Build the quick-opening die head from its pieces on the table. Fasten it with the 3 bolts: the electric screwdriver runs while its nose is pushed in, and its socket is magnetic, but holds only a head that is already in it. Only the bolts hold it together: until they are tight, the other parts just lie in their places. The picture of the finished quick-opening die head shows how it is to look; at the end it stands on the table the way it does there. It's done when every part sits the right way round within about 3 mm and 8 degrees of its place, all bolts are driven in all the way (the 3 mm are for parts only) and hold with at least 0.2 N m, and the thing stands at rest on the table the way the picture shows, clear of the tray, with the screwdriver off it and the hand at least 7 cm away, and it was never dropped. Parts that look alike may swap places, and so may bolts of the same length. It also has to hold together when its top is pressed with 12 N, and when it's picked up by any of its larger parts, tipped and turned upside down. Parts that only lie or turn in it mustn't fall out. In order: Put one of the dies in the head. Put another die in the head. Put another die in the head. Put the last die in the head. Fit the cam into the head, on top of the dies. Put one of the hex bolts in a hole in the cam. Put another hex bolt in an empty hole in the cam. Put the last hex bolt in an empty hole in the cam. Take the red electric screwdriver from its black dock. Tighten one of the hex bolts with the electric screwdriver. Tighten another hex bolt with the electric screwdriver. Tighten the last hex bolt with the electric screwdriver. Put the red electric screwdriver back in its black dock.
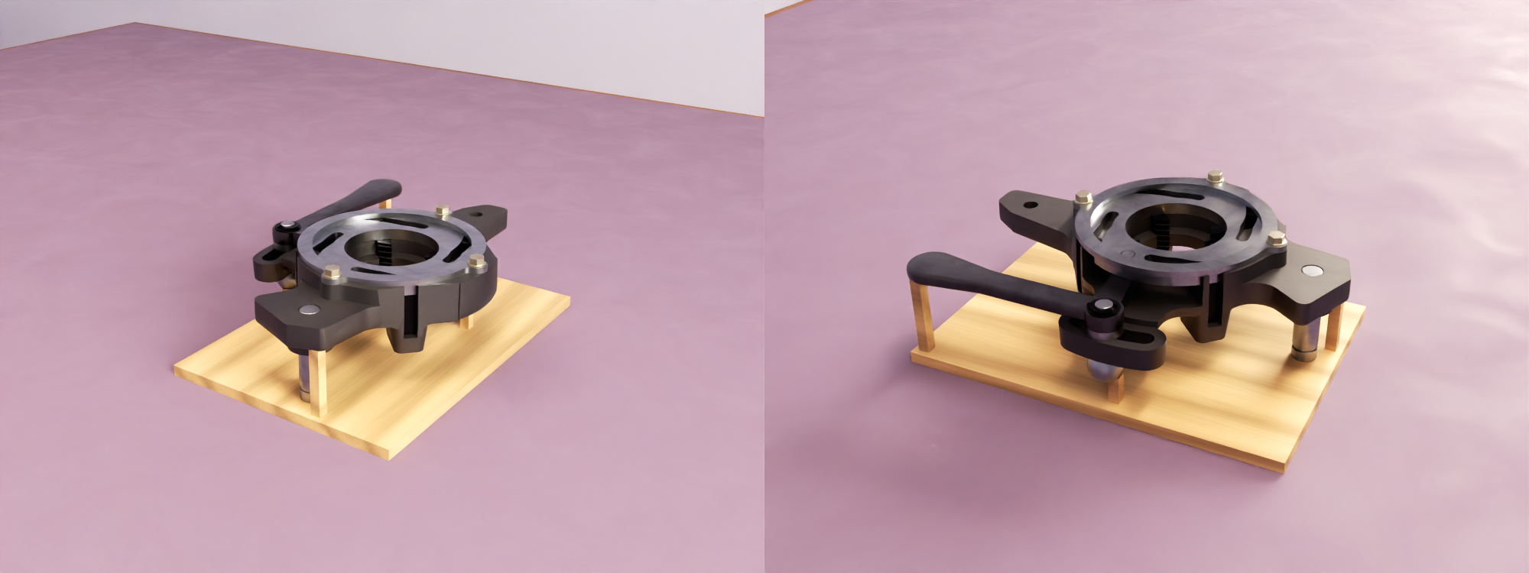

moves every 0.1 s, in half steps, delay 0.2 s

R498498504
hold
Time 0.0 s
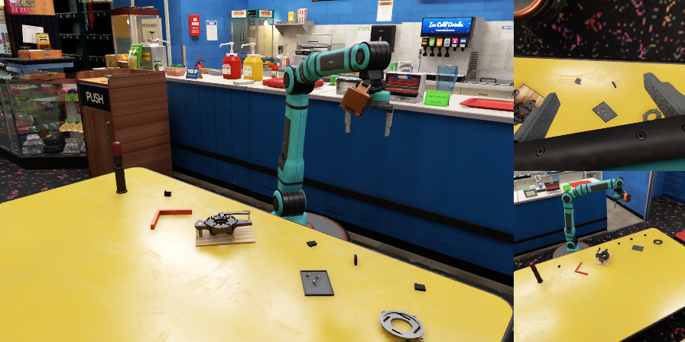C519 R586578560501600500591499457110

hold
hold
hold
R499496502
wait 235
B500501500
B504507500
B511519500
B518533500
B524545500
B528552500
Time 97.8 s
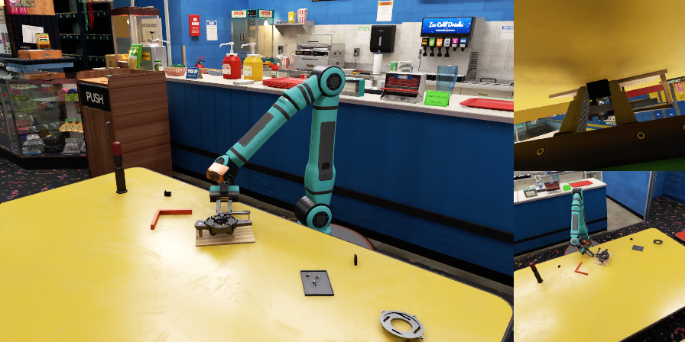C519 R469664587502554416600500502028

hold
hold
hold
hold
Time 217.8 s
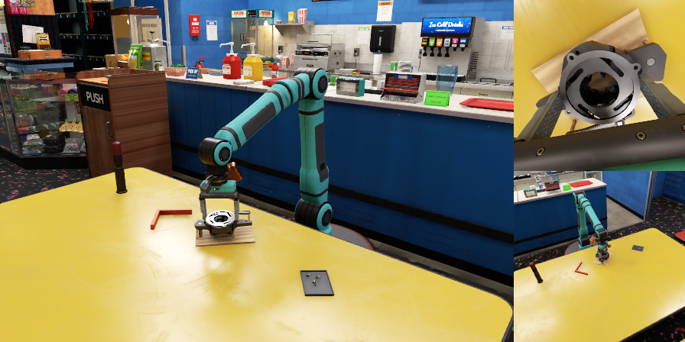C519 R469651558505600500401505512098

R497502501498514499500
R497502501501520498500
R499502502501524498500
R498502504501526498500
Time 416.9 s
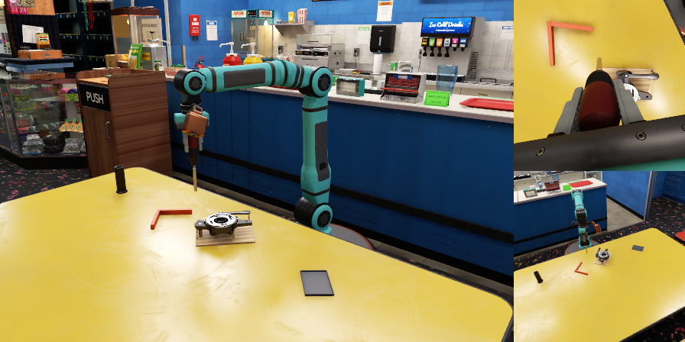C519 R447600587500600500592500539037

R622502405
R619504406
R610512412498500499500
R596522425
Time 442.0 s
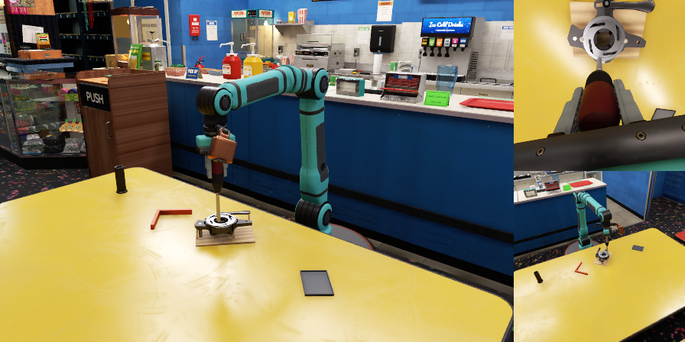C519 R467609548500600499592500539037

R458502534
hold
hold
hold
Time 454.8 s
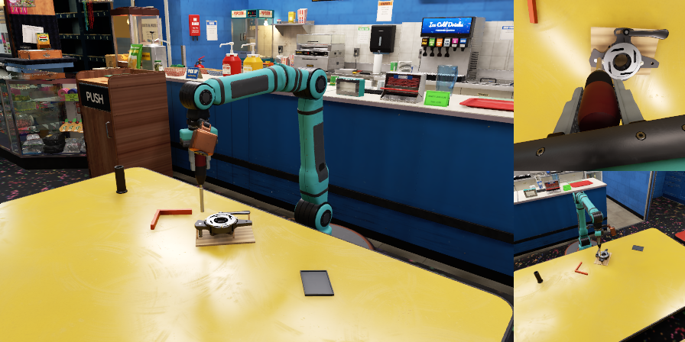C519 R453606561500600499592500539037

R396480604
R395480606
R395480608
R394478610
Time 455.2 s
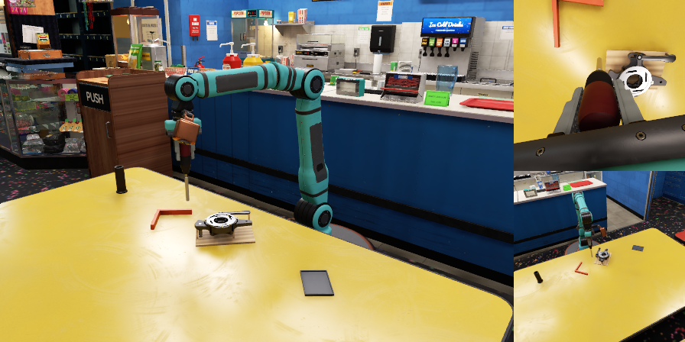C519 R438603576500600498592500539037

R396478610
R396478610
R394482610
R394482610
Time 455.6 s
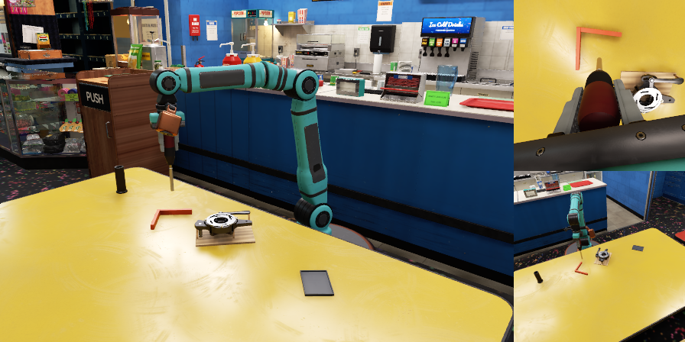C519 R421600592500600498592500539037

R394484610
R392484609504500502500
R392484609
R391484606
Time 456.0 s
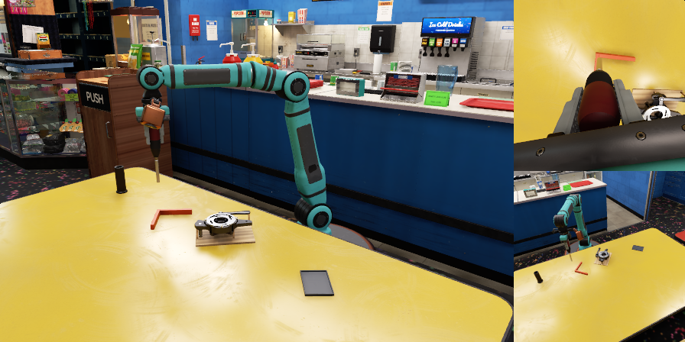C519 R405598609500600498592501539037

R393482607
R394480605
R395480608
R395480608
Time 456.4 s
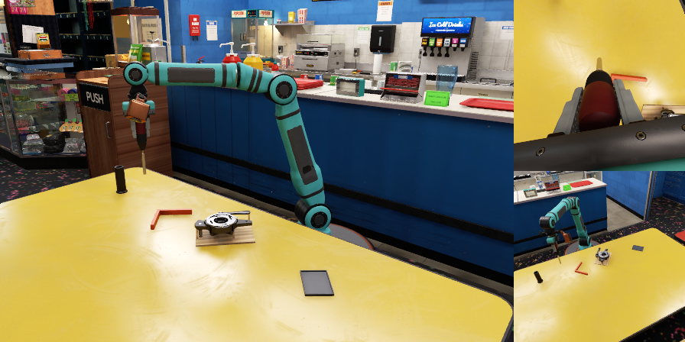C519 R388596625500600500592500539037

R395480608
R395482606
R395482606
R401484604
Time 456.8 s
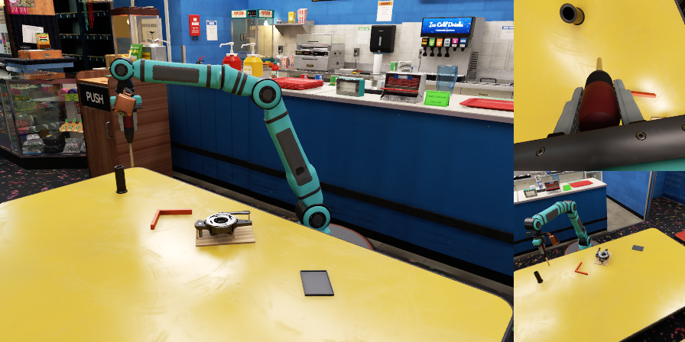C519 R370593643500600500592501539037

R415502590
R436524571
R461552542
R483572521
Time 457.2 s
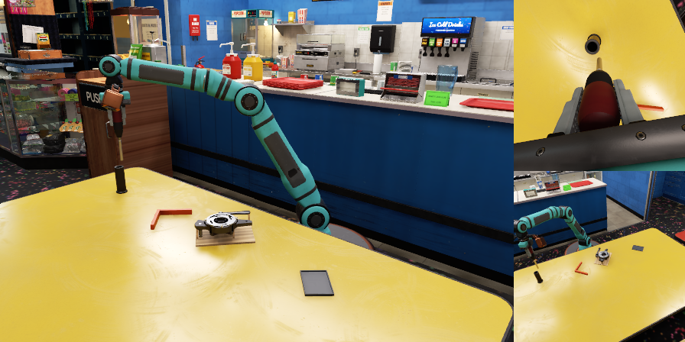C519 R357593657500600500592501539037

R497586507
R502594501
R503600499
R503604497
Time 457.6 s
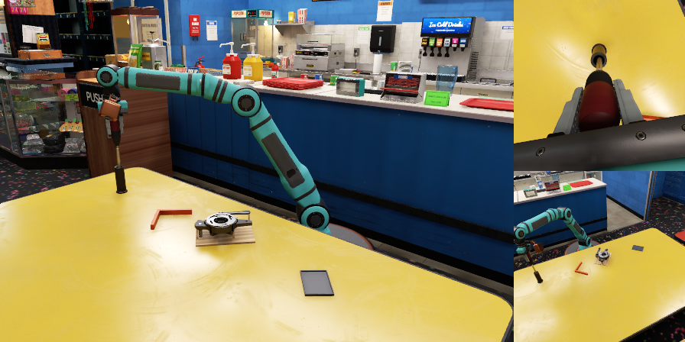C519 R353604660499600500592501539037

R504594500
R504580502
R504558502
R504542502
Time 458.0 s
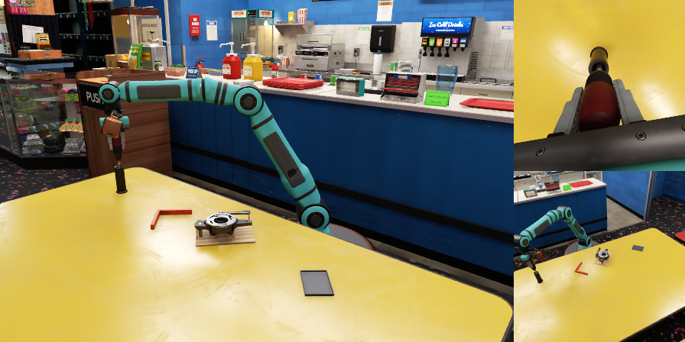C519 R353620660499600500592501539037

R502526501
R502512501500500500533
R504504502
hold
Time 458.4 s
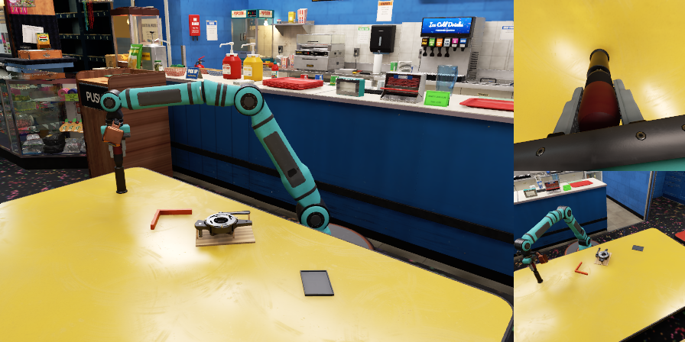C519 R353628660499600500592501539037

hold
hold
hold
hold
hold
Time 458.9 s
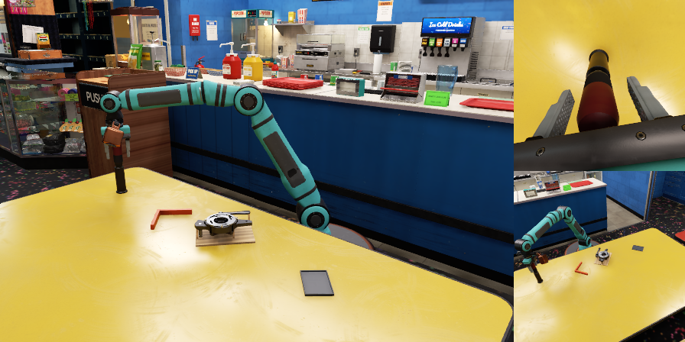C519 R353628660499600500592500539070

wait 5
R502490501
R502478501
R501456503
R501430503
R501406503
R503392503
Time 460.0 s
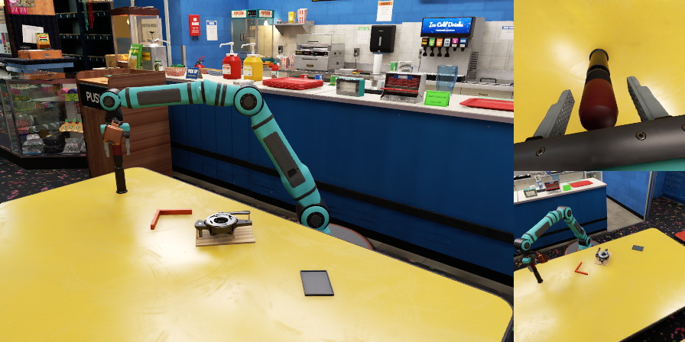C519 R353625660499600500592500539070

R504396502
R506414502
R504440500
R504466502
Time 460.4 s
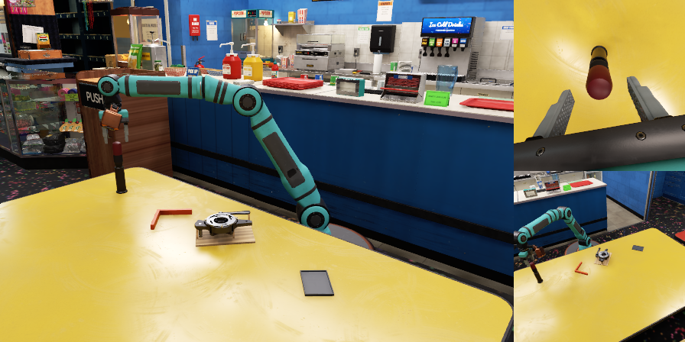C519 R353610660499600500592501539070

hold
R504492502
hold
hold
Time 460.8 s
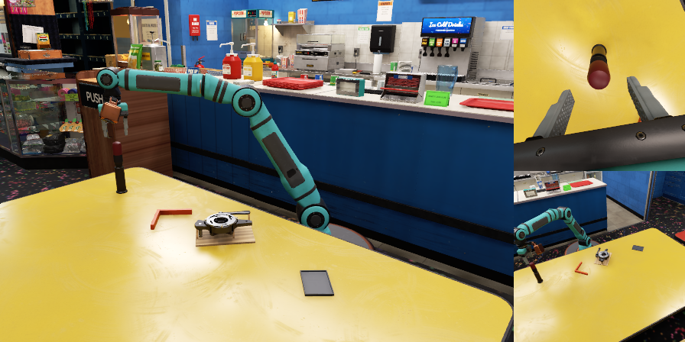C519 R353605660499600500592500539070

hold
hold
hold
hold
